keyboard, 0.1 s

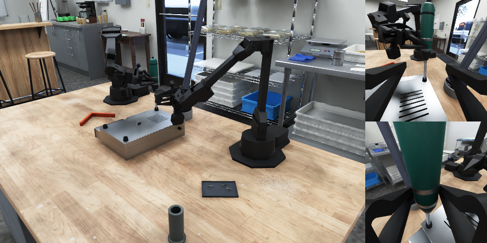R -136 365 1255, 94 31 10, 10 1 -99, 37. L -83 379 1146, -43 8 90, 90 1 43, 66. Camera 587, -1 41 91, 100 2 0

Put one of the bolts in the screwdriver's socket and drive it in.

R> x10
